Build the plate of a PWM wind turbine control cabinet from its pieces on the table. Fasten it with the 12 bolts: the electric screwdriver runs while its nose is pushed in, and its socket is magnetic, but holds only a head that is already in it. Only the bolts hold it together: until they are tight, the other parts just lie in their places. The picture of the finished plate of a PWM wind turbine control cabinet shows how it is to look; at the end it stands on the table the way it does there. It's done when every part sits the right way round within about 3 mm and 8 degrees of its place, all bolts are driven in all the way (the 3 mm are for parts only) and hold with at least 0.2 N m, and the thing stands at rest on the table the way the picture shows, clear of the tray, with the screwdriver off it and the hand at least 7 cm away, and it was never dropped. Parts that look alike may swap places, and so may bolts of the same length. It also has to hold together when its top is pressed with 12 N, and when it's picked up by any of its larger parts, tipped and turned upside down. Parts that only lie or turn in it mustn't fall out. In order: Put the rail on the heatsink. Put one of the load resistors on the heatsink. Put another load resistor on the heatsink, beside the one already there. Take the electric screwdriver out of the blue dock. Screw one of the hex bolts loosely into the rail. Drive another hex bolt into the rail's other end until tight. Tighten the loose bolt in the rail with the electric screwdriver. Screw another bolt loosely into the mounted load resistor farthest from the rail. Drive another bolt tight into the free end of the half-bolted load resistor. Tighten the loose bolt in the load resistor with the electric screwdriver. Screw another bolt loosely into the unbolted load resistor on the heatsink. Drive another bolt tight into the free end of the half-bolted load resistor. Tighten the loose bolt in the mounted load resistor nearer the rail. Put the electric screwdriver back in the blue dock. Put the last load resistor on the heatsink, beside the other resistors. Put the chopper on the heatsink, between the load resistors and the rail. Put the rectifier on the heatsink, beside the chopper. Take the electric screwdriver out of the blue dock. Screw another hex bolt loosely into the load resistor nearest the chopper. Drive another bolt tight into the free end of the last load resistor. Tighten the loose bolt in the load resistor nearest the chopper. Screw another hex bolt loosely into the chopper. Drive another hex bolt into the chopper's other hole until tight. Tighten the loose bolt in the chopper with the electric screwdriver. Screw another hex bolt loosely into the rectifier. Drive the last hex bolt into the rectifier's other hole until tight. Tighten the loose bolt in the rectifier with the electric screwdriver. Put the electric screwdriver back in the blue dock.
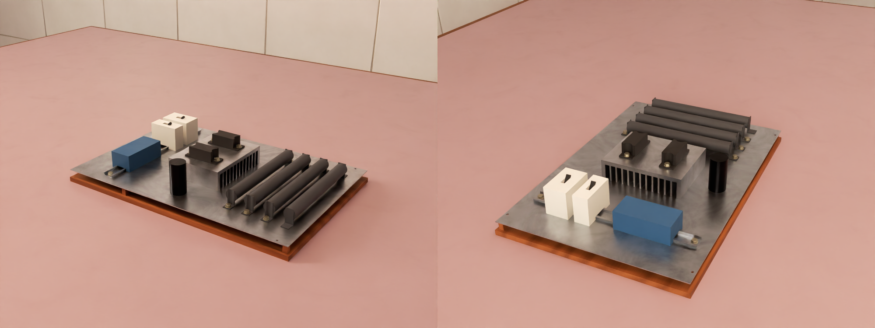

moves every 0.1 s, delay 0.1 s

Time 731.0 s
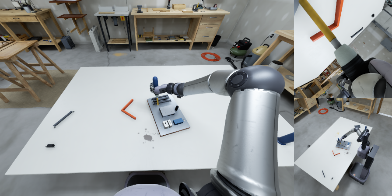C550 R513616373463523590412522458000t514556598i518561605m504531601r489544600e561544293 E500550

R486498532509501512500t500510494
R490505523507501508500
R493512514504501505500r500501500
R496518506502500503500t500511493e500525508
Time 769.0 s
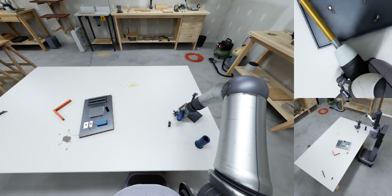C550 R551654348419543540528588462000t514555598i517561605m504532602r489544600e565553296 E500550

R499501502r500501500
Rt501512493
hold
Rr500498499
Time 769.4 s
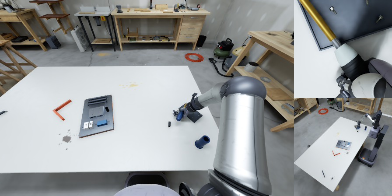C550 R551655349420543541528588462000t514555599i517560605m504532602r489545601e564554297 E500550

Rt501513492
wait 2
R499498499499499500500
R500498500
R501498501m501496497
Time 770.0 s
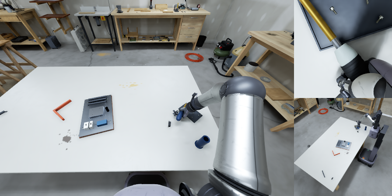C550 R551655349419543540528588461000t514555598i517560605m504532602r489544600e564554297 E500550

R502498501
hold
Rm501495497
R500499500
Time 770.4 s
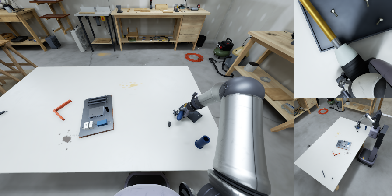C550 R552655349419543540528588461000t513555598i517560605m504531601r489544600e564554297 E500550

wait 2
Rm500496498
hold
R498499498m500497498
R496499497
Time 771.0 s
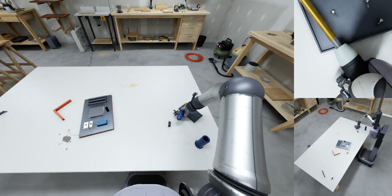C550 R552655349419543540528588461000t514555598i517560605m504531601r489544600e564554297 E500550

R496498497502501503500m500497498
R497496499506504508500m500497499
R500496501508505510500
R502496502
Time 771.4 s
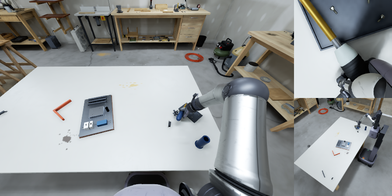C550 R551655349418538543523590464000t514555598i517560605m504532602r489544600e566554296 E500550

R503497502
hold
hold
hold
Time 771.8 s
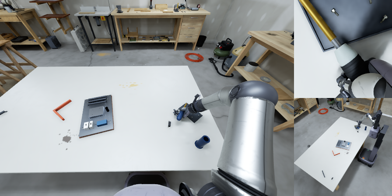C550 R552654350418532547518593467000t514555598i517560605m504532602r489544600e571555295 E500550

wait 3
Rm501496497
R498499499e504501498
R496499497500500500500
R497498498503502505500m501495497
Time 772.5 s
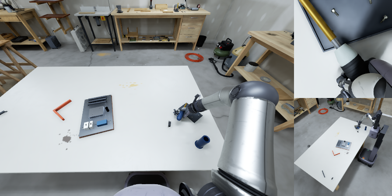C550 R552654350418532547518593467000t513555598i517560605m504531601r489544600e572556294 E500550

R498496499506504510500
R501496501507504510500
R503497502t502512492m500496498
hold
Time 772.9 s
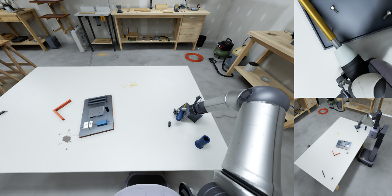C550 R551653350417522551508596472000t513555598i517560605m504531601r489544600e577557292 E500550

R501498501t502512493
Rt502511494m500497499
hold
Rt502513492
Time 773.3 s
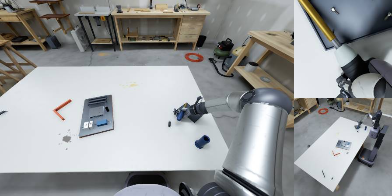C550 R552653350417520552507596473000t514554599i517560605m504532602r489544600e579558291 E500550

Rt502514491
hold
Rt501512492m500496497
Rt501512493
R499498500t501511493
R499497499
R498495497m500498499
R497491495
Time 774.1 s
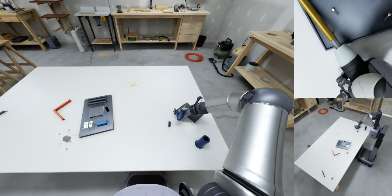C550 R552652350417520552507596473000t514555598i517560605m504531601r489544600e579558291 E500550

R497485493
R497482493t501511494
R498483494m500497498
R498486495
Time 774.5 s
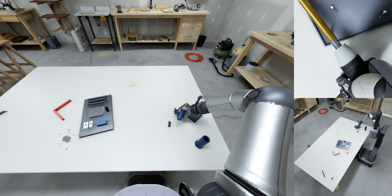C550 R552649349417520552507596473000t514555598i517560605m504532602r489544600e579555289 E500550

R498490497499500500500t501513492
R499492498499502500500t501514491m500498499
R500489499497505501500
R501486500495509501500t501512492
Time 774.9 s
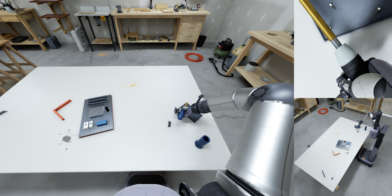C550 R551646348417520552506596473000t514555598i517560605m504532601r489544600e579552288 E500550

R503484502492513503500t501511493
R505484504489517504500r501499500
R507487504488519505500m500497499
R509489505487520505500
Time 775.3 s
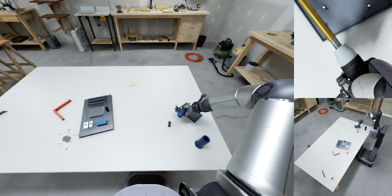C550 R553642349424522561500594465000t514556598i517560605m504532601r489544600e578548287 E500550

R510491506487521506500
R511491507487521506500m500496498
R510491507488521506500
R510491507488521506500
